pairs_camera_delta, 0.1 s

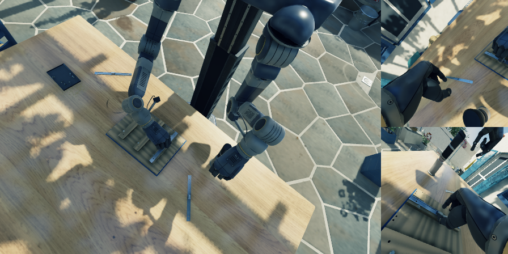R -123 78 903, 3 60 80, 80 47 -38, 11, tips 15 28 124, 15 66 125, 7 44 74, -10 41 66, -21 39 59. L 95 146 704, -17 41 89, 75 -53 39, 11, tips 15 -29 125, 15 -65 125, 7 -44 74, -10 -41 66, -21 -39 59. Base. Camera 907, 17 -42 -89

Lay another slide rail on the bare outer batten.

R: position x=-5 y=-11 z=-21 grip=-1 thumb thumb_x=+0 thumb_y=+0 thumb_z=+0 index index_x=+0 index_y=+0 index_z=+0 middle middle_x=+0 middle_y=+0 middle_z=+0 ring ring_x=+0 ring_y=+0 ring_z=+0 little little_x=+0 little_y=+0 little_z=+0 | L: position x=+0 y=+0 z=+0 grip=+1 index index_x=+0 index_y=+0 index_z=+0 middle middle_x=+0 middle_y=+0 middle_z=+0 ring ring_x=+0 ring_y=+0 ring_z=+0 little little_x=+0 little_y=+0 little_z=+0 | base forward=+0 left=+0 turn_left=+0.0
